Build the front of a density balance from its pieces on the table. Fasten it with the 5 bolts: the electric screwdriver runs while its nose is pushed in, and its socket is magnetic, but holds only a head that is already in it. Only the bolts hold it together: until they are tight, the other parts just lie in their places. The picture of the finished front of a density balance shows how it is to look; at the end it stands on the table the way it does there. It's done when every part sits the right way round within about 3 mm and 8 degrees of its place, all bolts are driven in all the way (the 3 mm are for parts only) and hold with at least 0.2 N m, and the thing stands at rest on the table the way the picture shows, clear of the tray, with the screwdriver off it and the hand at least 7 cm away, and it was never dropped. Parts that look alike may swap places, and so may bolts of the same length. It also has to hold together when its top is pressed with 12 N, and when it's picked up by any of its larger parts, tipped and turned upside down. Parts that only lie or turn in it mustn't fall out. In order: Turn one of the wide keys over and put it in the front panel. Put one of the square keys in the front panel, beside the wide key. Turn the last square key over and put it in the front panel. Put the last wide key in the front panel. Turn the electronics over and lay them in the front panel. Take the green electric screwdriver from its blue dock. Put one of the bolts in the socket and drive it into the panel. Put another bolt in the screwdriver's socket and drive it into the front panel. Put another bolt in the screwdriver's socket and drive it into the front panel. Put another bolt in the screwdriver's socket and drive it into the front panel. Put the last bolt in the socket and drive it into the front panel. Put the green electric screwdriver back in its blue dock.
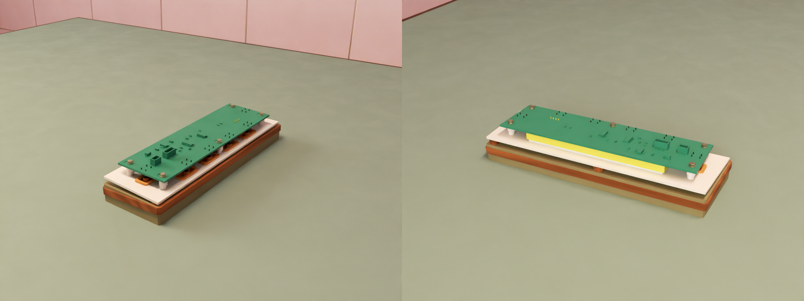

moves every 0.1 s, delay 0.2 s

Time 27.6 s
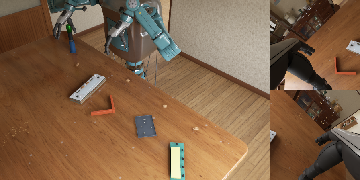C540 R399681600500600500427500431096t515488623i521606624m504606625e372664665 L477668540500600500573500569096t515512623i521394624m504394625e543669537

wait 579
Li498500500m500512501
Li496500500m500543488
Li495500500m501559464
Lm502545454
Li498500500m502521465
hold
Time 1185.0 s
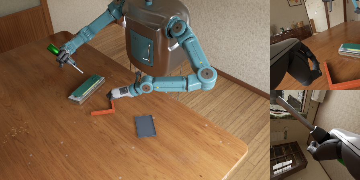C540 R403681518463517409552422464000t535564603i520538567m506538566e419703640 L470727511457583537586525543000t518461606i520449608m507455563e585686499

L489495506509482502500
L489495506509483502500
Rm500508492 L490495506509483503500
L490494506509482503500
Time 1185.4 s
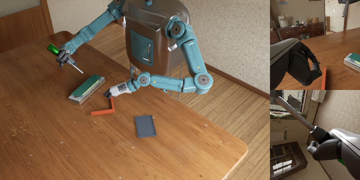C540 R403681518463517409552422464000t535564603i520538567m506538566e419703640 L465725514445576535571521567000t518461606i520449608m507455563e582697504

L490494507509482502500e482525515
L489495508508483502500
L489495508508483502500
L488494508509483502500
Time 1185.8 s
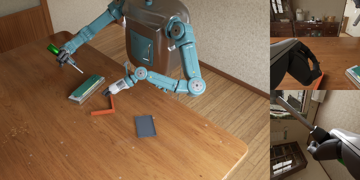C540 R403681518463517409552422464000t535564603i520538567m506538566e419703640 L460722516434569529550513585000t518461606i520449608m507455563e576708510

L488493508508484502500
L490495507507486502500
L493496505505490501500
hold
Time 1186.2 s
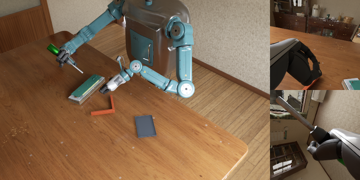C540 R403681518463517409551422464000t535564603i520538567m506538566e420703640 L455719519426564520528503596000t518461606i520449608m507455563e565718518

hold
hold
hold
hold
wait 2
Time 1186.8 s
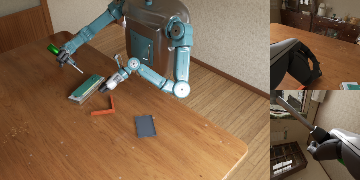C540 R403681518463517409552422464000t535564603i520538567m506538566e420703640 L453718519424563517522500598000t518461606i520449608m507455563e560721521

hold
hold
hold
hold
hold
Rm500507491
hold
hold
hold
Rm500508492
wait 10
Rm500508493
hold
R506504500 L500500500502502500500
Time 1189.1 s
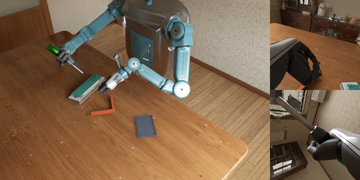C540 R403681518463517409552422464000t535564603i520538567m505538566e419703640 L453718519424563517522500598000t518461606i520449608m507455563e560721521

R516512500 L500501499506505500500
R525520500 L500501498510508499500e507490487
R531524500 L500500498514510499500
R531524500 L500500498515511499500
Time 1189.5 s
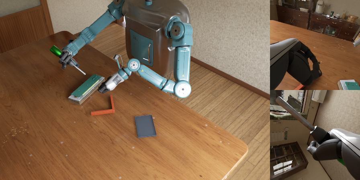C540 R408684518463517409551422464000t535564603i520538567m505538566e421705640 L453719519425562525527494596000t518461606i520449608m507455563e561720520

R528521500 L500500499515511498500
R521517500 L499500498514510498500
R514512499m501508492 L499500498512509499500
R508506499 L500500499509506500500
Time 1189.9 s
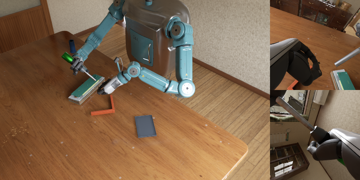C540 R420694519463517409551422464000t535564603i520538567m505538566e430716641 L453718520433556549541473587000t518461606i520449608m507455563e564715514

R504502500501500499500 L501500500504503500500
R501500500
hold
hold
